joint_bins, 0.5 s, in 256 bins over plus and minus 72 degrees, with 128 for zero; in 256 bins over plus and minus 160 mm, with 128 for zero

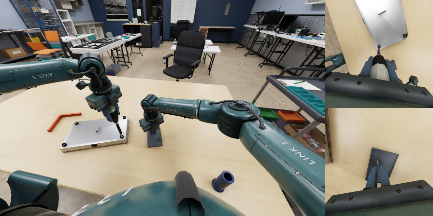R joints 81 -12 -102 59 -93 77 27, 452 127 33, 0 0 -100, 71 -71 0, 10. L joints 109 64 -103 117 -81 90 125, 397 275 199, 0 0 -100, 96 -29 0, 33. Torso joints 346. Base. Head 10 41. Camera 113 15 522, 74 13 -66, 17 -98 0

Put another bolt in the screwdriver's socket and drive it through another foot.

128 128 128 128 128 128 128 23 126 129 127 128 126 126 127 0 128 128 128 128 128 128
